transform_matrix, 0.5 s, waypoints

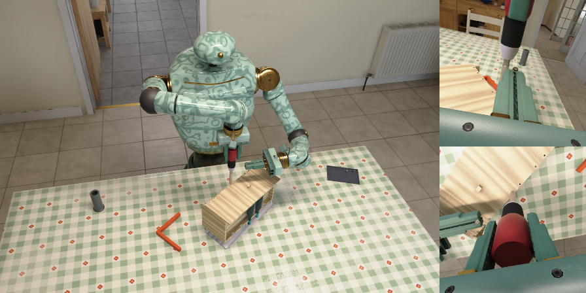R 478 4 337, 0 0 -100, 1 -100 0, 36. L 468 72 267, 0 -100 -6, -100 0 0, 2. Base. Camera 1487 -243 1318, -73 14 -67, 18 98 1
right matrix: 1.000 0.008 -0.003 0.478 0.008 -1.000 0.002 0.004 -0.003 -0.002 -1.000 0.337; gripper: 0.036
left matrix: 0.000 -1.000 -0.004 0.468 -0.059 0.003 -0.998 0.072 0.998 0.000 -0.059 0.267; gripper: 0.002
base: 0.000 0.000 0.000

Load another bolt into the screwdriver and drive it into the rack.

right matrix: 1.000 0.009 0.005 0.476 0.009 -1.000 0.000 0.004 0.005 0.000 -1.000 0.337; gripper: 0.000
left gripper: 0.000
